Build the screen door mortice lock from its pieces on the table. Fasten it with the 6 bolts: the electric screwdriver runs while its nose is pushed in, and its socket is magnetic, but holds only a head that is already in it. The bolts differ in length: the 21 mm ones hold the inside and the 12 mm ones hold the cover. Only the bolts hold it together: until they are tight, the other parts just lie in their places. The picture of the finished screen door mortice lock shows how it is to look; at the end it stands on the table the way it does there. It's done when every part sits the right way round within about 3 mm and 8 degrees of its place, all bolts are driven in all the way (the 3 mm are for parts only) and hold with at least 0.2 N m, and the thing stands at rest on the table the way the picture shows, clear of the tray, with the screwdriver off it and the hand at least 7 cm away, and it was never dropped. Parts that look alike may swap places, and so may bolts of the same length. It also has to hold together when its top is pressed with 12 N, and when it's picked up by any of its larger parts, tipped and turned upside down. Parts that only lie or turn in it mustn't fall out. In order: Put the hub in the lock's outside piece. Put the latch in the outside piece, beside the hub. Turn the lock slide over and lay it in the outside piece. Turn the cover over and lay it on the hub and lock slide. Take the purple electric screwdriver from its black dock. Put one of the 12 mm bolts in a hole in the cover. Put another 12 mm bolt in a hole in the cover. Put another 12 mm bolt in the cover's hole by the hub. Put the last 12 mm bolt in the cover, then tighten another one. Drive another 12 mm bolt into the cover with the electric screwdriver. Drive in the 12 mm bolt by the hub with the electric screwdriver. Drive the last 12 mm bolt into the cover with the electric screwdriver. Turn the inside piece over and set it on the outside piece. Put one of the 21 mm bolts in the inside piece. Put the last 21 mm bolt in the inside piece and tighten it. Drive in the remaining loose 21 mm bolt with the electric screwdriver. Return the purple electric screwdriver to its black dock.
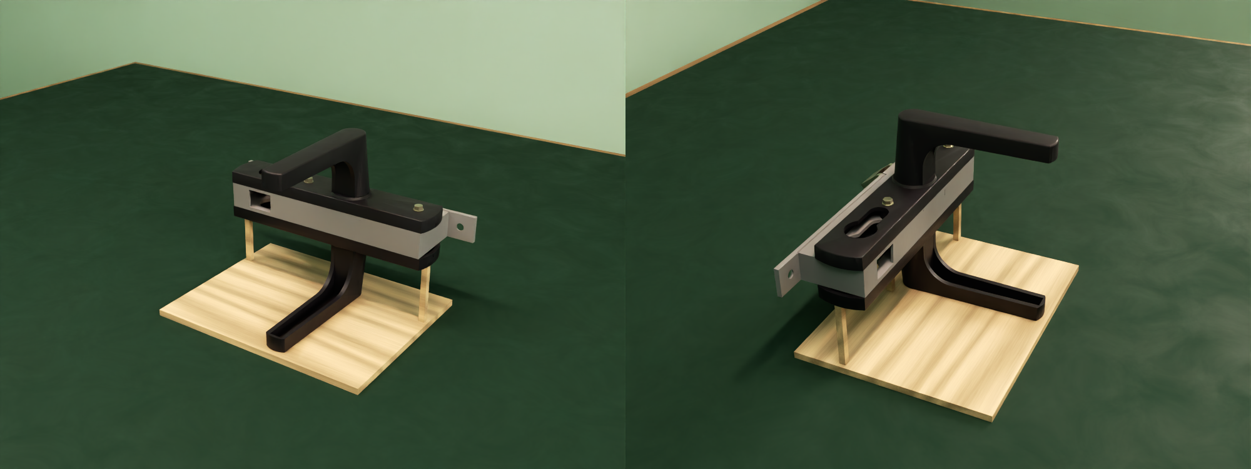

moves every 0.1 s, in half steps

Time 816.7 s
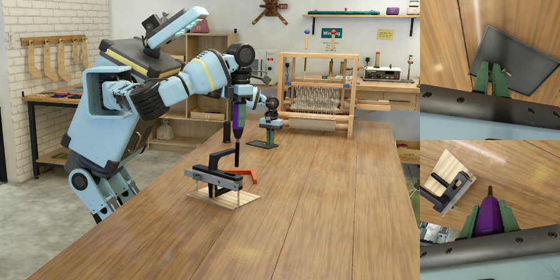C514 R525584620500600500528500404034e458562599 L580659854500600499415500553009e505588851

L488466479499502505500
L479458461498504508500
L471458443496506512500
L462464425492508519500
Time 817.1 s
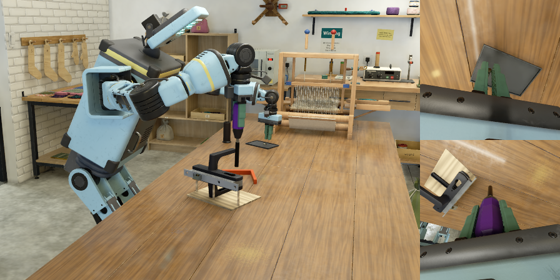C514 R525584620500600500528500404034e458562599 L575651845492600497417495556009e503585854

L454470411492510521500
L450474404490512522500
L447476403490512522500
L449476402490510522500e512498488
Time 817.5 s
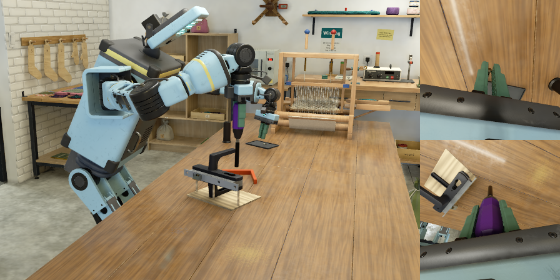C514 R525584620500600500528500404034e458562599 L564645825477597493424486563009e504584853

L451476401489510521500
L451476401487510522500
L449476400487510522500
L451474401487510522500
